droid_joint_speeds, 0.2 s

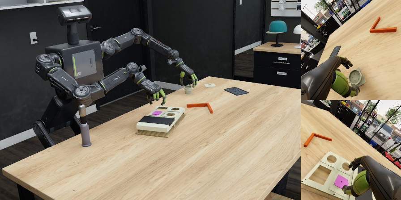R joints 66 3 -68 88 31 -81 61, 526 123 113, 5 14 -99, 96 25 8, 56, tips 15 11 124, 24 82 126, 6 82 126, -9 40 66, -21 39 59. L joints 34 102 -61 90 97 -26 5, 386 620 61, 1 0 -100, -97 -24 -1, 66, tips 15 -8 124, 24 -89 125, 6 -89 125, -10 -40 64, -21 -39 58. Torso joints 340. Base. Camera 1673 -1228 731, -63 71 -32, 76 65 -6

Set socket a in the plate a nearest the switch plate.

[0.00, 0.00, 0.00, 0.00, 0.00, 0.00, 0.00, 0.41, 0.000, 0.000, 0.000, 0.000, 0.000, 0.000, 0.000, 0.000, 0.000, 0.000, 0.000, 0.000, 0.000, 0.000, 0.000, -0.07, -0.12, -0.10, -0.08, -0.07, 0.17, 0.03, 0.29, 0.000, 0.011, 0.000, 0.000, 0.000, 0.000, 0.000, 0.000, 0.000, -0.003, 0.000, 0.009, -0.001, 0.001, 0.006, 0.000, 0.000, 0.000, 0.00]
